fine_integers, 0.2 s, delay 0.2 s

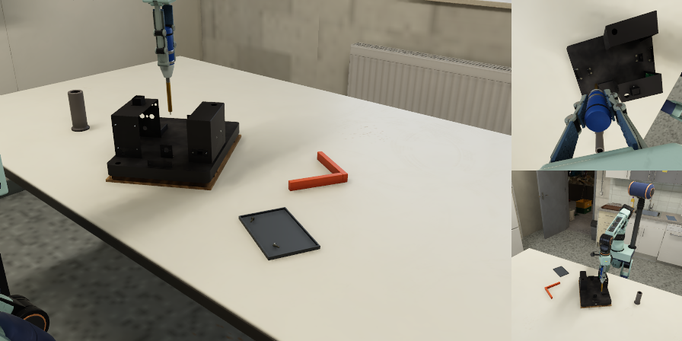R 574 69 225, 1 0 -100, -84 -55 -1, 36. Base. Camera -203 -953 514, 66 62 -42, 69 -73 0
57402,6857,22509,-27593,14952,-89,3572,0,0,0

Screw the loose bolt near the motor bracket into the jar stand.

56329,8447,19902,-27593,14954,-54,113,1,-19,0
